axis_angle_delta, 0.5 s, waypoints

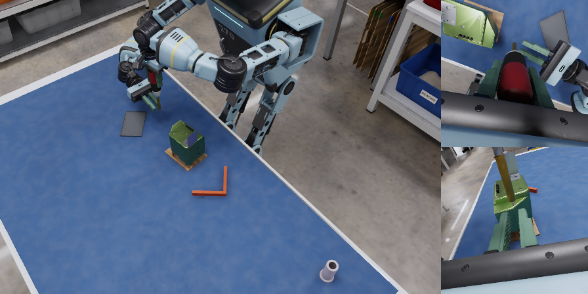R 501 -20 174, -4 97 -23, 100 4 -1, 14. L 501 11 331, 0 1 -100, 21 -98 -1, 37. Base. Camera 1013 1024 1329, -40 -48 -78, -78 63 1

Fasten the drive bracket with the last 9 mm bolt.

right position: 0.0 -2.7 0.7
left position: -1.0 6.6 0.0; rotation: 0.00 -0.01 -1.00 11.5; gripper: 2.7
base: 0.0 0.0 0.0
